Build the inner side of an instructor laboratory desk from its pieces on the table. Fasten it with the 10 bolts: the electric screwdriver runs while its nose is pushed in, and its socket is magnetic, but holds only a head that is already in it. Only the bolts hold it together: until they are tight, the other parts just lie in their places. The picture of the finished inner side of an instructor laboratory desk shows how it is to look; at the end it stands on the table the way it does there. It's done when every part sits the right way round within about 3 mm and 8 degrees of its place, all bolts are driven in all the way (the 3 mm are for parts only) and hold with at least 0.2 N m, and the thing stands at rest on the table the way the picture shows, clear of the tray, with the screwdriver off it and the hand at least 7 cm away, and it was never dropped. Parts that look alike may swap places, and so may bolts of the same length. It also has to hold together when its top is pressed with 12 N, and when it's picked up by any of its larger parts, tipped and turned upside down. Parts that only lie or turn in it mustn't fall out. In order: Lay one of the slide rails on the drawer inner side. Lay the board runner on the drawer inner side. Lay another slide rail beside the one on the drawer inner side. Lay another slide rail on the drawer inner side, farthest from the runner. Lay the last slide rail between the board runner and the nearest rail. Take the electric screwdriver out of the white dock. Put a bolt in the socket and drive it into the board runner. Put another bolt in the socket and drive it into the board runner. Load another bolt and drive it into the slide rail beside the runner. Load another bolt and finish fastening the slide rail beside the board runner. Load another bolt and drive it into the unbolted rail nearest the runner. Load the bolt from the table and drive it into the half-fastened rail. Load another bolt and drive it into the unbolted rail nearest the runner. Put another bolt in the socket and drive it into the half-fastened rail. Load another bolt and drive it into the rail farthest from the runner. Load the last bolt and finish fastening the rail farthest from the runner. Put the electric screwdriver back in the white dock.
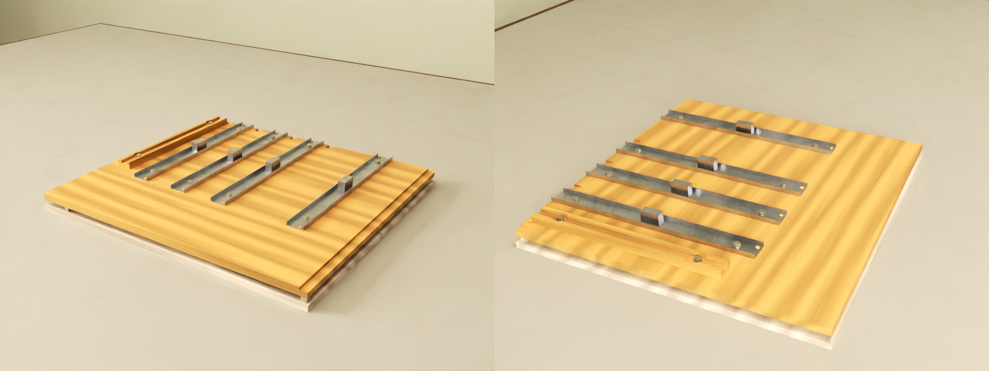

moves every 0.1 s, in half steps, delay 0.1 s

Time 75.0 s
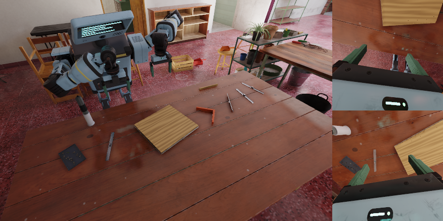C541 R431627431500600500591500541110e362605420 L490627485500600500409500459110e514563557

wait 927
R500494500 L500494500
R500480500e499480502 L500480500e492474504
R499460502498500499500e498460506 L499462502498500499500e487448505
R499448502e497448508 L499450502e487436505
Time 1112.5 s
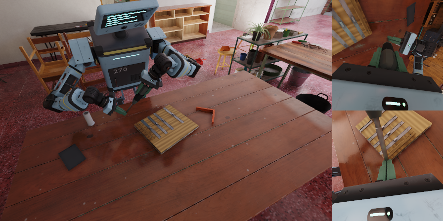C541 R436661426568573511516500401002e328647438 L461628429439579490422438487034e538619487

hold
hold
hold
hold
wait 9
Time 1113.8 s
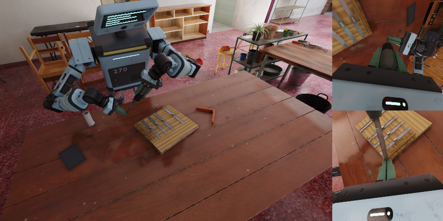C541 R436661426568573511516500401002e328647438 L461628429439579490422438487034e538619487

hold
hold
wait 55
R500502500500500500514
R500502500500500500508
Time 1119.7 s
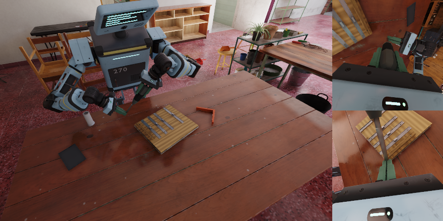C541 R436661426568573511516500401002e328647438 L461628429439579490422438487034e538619487

R498504499
L502498501
R497506498
R490514498 L502496501
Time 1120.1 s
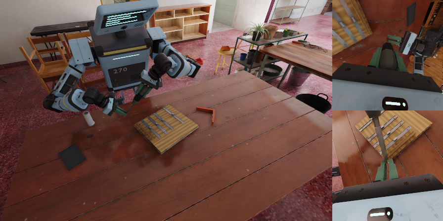C541 R436662426568572511516500401009e328647438 L461628429439579490422439487034e538619487

R475514494498500503507
R457498485498500513500
R446478477497500522515 L506498502
R443454470495500528500 L518500503502498497500
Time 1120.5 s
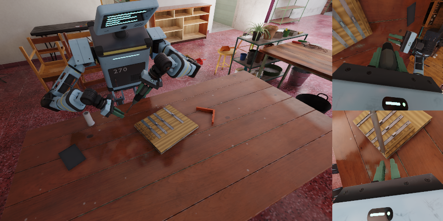C541 R430663424565576510516499401016e324645439 L461628429439579490422439487034e538619487

R443440467494500533509 L534502504504496491500
R442434464495502535500 L556504507507494483500
R441434466495500535509 L575508508508492479500
R440434468495500535500 L587510508508490474500
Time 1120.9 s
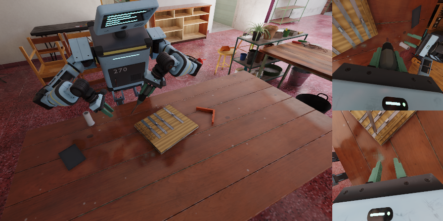C541 R417651417546589506515499401034e324634431 L469629430446584491418445483034e541617489

R440432468495500535508e509422467 L594510509508488471500
R439430465495500535500e499402470 L596510509508488471500
R439432465495500535507e499404477 L598510510508488471500
R446438469495500531500e503420485 L594514509509488470500e523466523
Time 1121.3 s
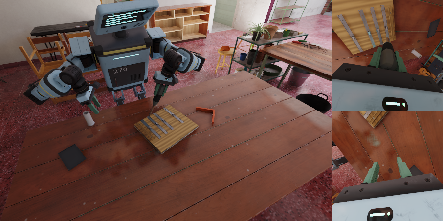C541 R404636410521598503516499401051e325617424 L489631432466594493410465473033e546611494

R457446477496500524500e504438491 L592506508507488469500e523452526
R471464485497500518500 L594506509506488470500e522454528
R482480490498502510500 L588508510504490473500e519460528
R493492495 L573514507503492478500
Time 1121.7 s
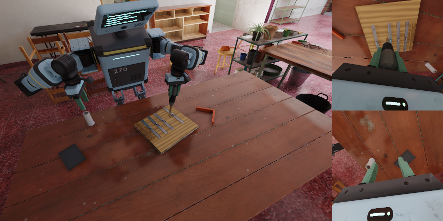C541 R394625404502600500516499401058e326604422 L510634434489599496408488463034e551603500

R498498499499500502506 L550520506503494485500
L522524503500496493500
R500500500500500500497 L504518501
L500508500500500500500
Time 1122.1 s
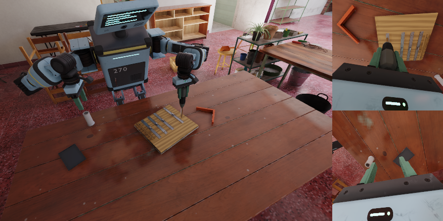C541 R394624404500600499515499401064e326603422 L521639435501600498409500459034e554601504

hold
hold
hold
hold
hold
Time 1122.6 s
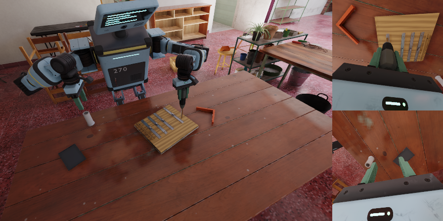C541 R394624404500600499515499401061e326603422 L521640435501600498409500459034e554602504

hold
hold
hold
hold
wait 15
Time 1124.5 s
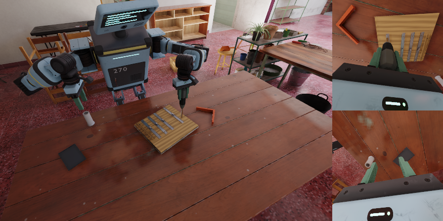C541 R394624404500600499515499401061e326603422 L521640435501600498409500459034e554602504

hold
hold
hold
hold
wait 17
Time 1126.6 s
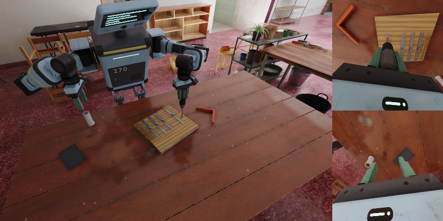C541 R394624404500600499515499401061e326603422 L521640435501600498409500459034e554602504

hold
hold
hold
hold
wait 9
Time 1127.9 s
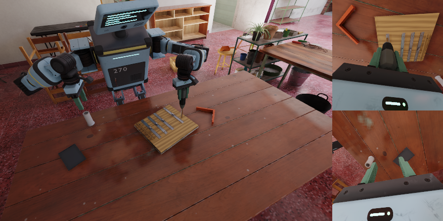C541 R394624404500600499515499401061e326603422 L521640435501600498409500459034e554602504

hold
hold
hold
hold
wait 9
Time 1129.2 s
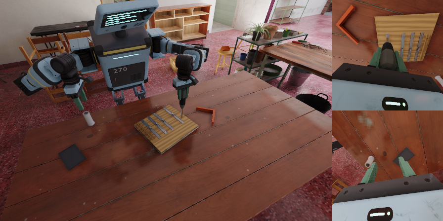C541 R394624404500600499515499401061e326603422 L521640435501600498409500459034e554602504

hold
hold
hold
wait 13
L497508500
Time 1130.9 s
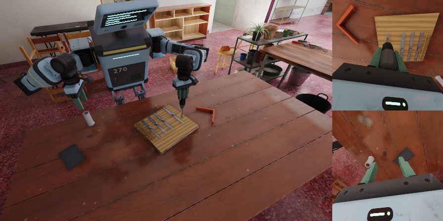C541 R394624404500600499515499401061e326603422 L521640435501600498409500459034e554602504

L494516501
L496518502
L497512500
L500510500
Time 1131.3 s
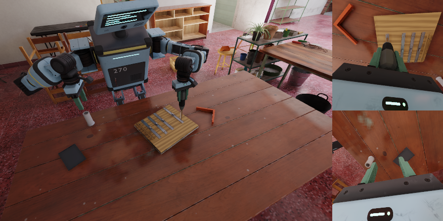C541 R394624404500600499515499401061e326603422 L521644435501600498409500459034e554604504

L500508500
L500506500
L500504500
hold
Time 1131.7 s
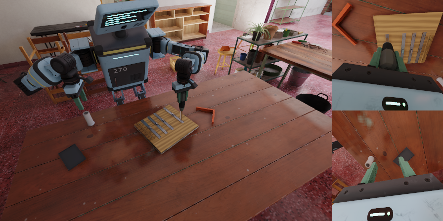C541 R394624404500600499515499401061e326603422 L521646435501600498409500459034e554605504

hold
L499498502
hold
Le495532494
hold
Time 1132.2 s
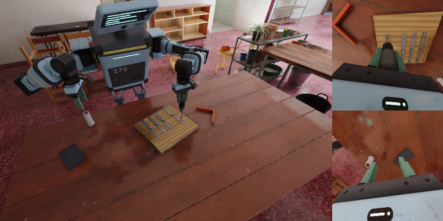C541 R394624404500600499515499401061e326603422 L520646435501600498409500459034e554605504

hold
L500496500
hold
L500504500
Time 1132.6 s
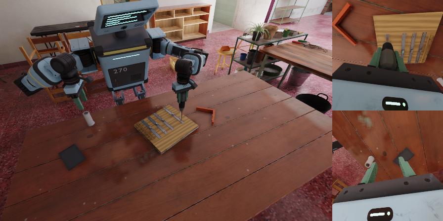C541 R394624404500600499515499401061e327603421 L521646435501600498409500459034e553609503

L500508500
L500510500
L500508500
hold
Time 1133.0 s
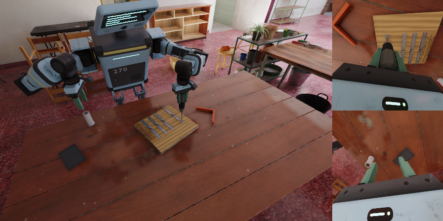C541 R394624404500600499515499401061e326603422 L521648435501600498409500459034e553610504

L500508500
hold
hold
hold
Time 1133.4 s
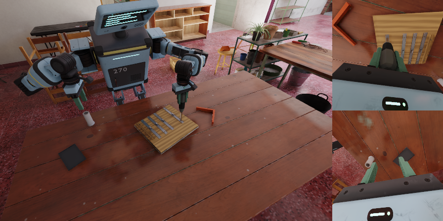C541 R394624404500600499515499401061e326603422 L521648435501600498409500459034e553610504

hold
L500508500
hold
hold
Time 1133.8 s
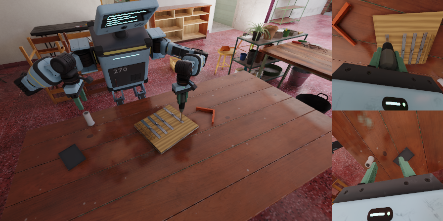C541 R393624404500600499515499401061e326603422 L521648435501600498409500459034e553610504

L500508500
hold
hold
L500508500
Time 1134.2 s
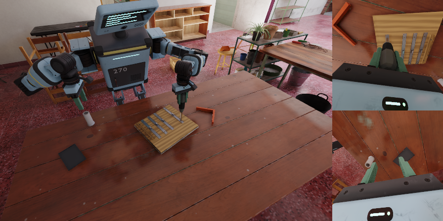C541 R393624404500600499515499401061e326603422 L520648435501600498409500459034e553610504

hold
hold
L500508500
hold
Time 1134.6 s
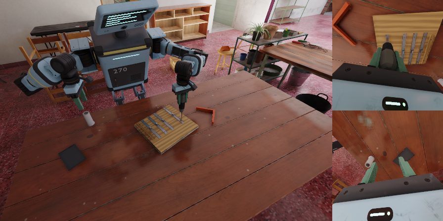C541 R393624404500600499515499401061e326603422 L520648435501600498409500459034e553610504

L500508500
hold
L500508500
hold
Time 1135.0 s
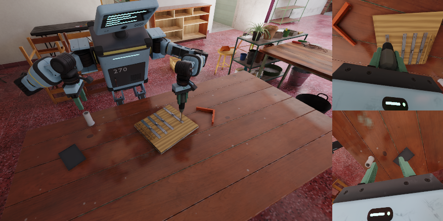C541 R393624404500600499515499401061e326603422 L520649435501600498409500459034e553611504

L500510500
hold
hold
hold
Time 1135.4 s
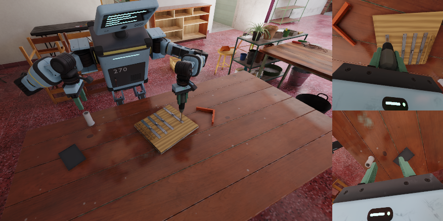C541 R393624404500600499515499401061e326603422 L520649435501600498409500459034e553611504

hold
hold
L500510500
hold
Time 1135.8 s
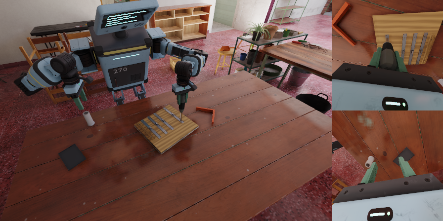C541 R393624404500600499515499401061e326603422 L520649435501600498409500459034e553611504

hold
hold
hold
hold
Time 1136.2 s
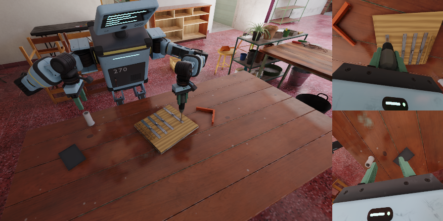C541 R393624404500600499515499401061e326603422 L520649435501600498409500459034e553611504

L500510500
hold
hold
hold
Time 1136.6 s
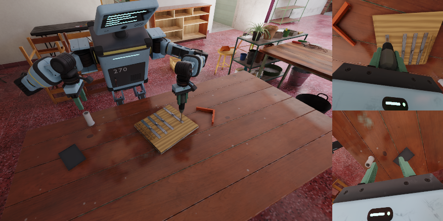C541 R393624404500600499515499401061e326603422 L520649435501600498409500459034e553611504

hold
hold
hold
hold
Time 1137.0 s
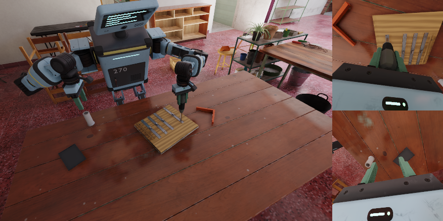C541 R393624404500600499515499401061e326603422 L520649435501600498409500459034e553611504

hold
hold
hold
Le451630480
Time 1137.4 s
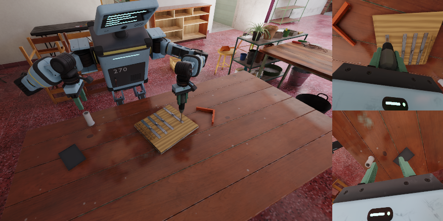C541 R393624404500600499515499401061e326603422 L520649435501600498409500459034e553611504

hold
hold
L503512502
L502504501
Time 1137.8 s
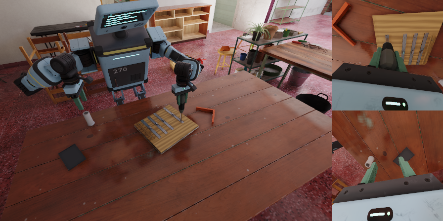C541 R393624404500600499515499401061e326603422 L520650435501600498409500458034e547627501

L500492500e504490501
L501476498e508474499
L500452500e513454495
Re497494500 L499428502e515436493
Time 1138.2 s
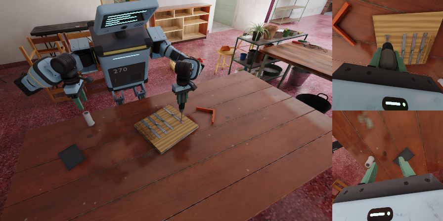C541 R394624404500600499515499401061e326603422 L521648435501600498409500459034e548624501

L500424503e513432495
L502422504e510430497
L502424504e508430499
L502422501e506428499
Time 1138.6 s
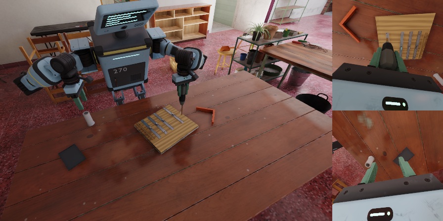C541 R394624404500600499515499401061e326602422 L521632435501600498409500459034e550610499

L502426501e501432498
L501430498e497438498
L501450498e496456499
L498470499
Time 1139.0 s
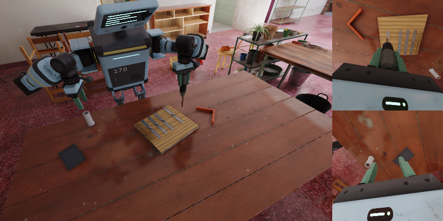C541 R394624404500600499515499401061e326602422 L521616436501600498409500459034e551595499

R500500500 L498488499
L500498500
hold
hold
